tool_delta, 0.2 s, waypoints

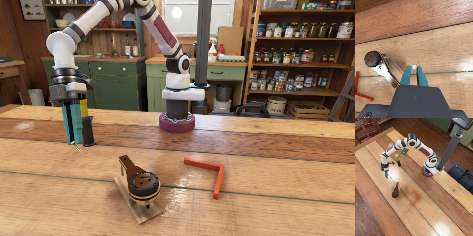R -255 244 445, 14 91 -38, -92 26 28, 13. Camera 395, 0 38 93, 100 -1 0

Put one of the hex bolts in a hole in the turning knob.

R508453518509501463487
